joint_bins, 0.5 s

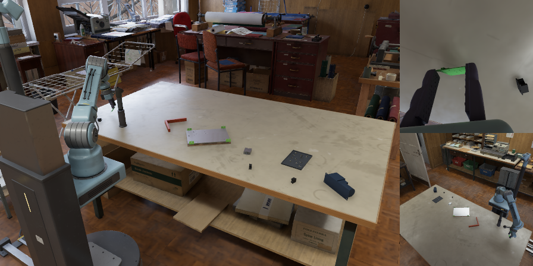R joints -31 55 17 69 -52 75 -89, 583 372 825, 13 -19 -97, -82 -57 0, 35. Torso joints 430. Base. Camera -699 -1091 1543, 76 48 -44, 53 -85 -2

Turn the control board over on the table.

79 137 87 120 83 163 149 111 128 128 128 128
